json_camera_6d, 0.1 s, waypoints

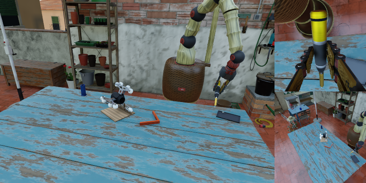R 587 -16 1302, -13 72 68, 94 32 -16, 30. Base. Camera 664, 2 -91 -41
{"arm": {"position": [0.587, -0.016, 1.302], "rotation": [0.329, -0.621, 0.712, 0.936, 0.316, -0.157], "gripper": 0.030}, "base": [0.000, 0.000, 0.000]}

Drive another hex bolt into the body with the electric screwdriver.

{"arm": {"position": [0.524, -0.054, 1.288], "rotation": [0.225, -0.691, 0.687, 0.962, 0.267, -0.046], "gripper": 0.000}, "base": [0.000, 0.000, 0.000]}
